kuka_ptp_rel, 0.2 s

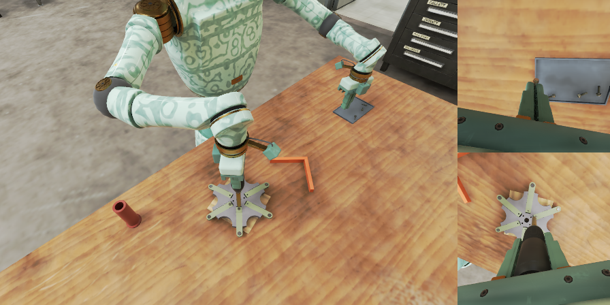R joints 88 51 -73 86 123 -118 29, 551 -333 207, 2 2 -100, 69 -72 0, 35. L joints 50 38 -43 92 99 -119 61, 511 253 61, 0 -11 -99, 26 96 -10, 3. Torso joints 293. Base. Camera 806 -522 712, -51 34 -79, 63 77 -7

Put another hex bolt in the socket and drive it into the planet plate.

R: PTP_REL {A1 4.04, A2 0.07, A3 -2.81, A4 5.04, A5 3.46, A6 -1.69, A7 12.34}
R: GRIP(25.2)
L: PTP_REL {A1 -0.31, A2 -1.34, A3 0.38, A4 2.44, A5 2.77, A6 4.33, A7 11.89}
L: GRIP(0.0)
